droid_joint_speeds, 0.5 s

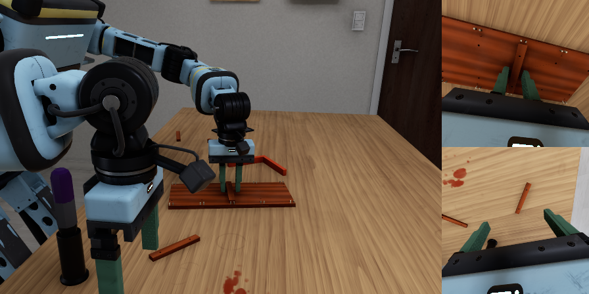R joints 78 66 -44 83 74 -100 11, 501 -520 152, 0 0 -100, 0 -100 0, 110. L joints 100 2 -95 58 -100 78 -21, 564 -7 28, 0 0 -100, -98 -19 0, 27. Torso joints 420. Base. Camera 646 -875 431, -12 94 -32, 99 13 1

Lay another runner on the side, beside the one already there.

[0.00, 0.00, 0.00, 0.00, 0.00, 0.00, 0.00, 0.00, 0.12, 0.39, 0.03, 0.63, 0.03, 0.12, 0.22, 0.76, 0.000, 0.000, 0.000, 0.000]
